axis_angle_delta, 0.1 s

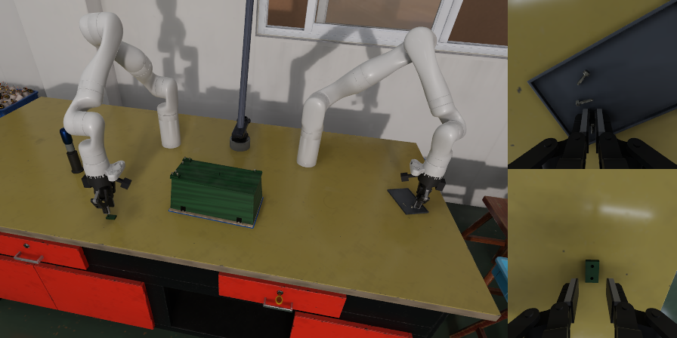R 592 -337 63, 0 0 -100, 99 13 0, 30. L 280 771 28, 0 0 -100, -99 17 0, 6. Camera 1310 262 809, -81 -11 -58, -17 98 5

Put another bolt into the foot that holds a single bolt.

left position: 0.0 0.0 0.1; rotation: -0.50 -0.84 0.19 0.1; gripper: 0.0
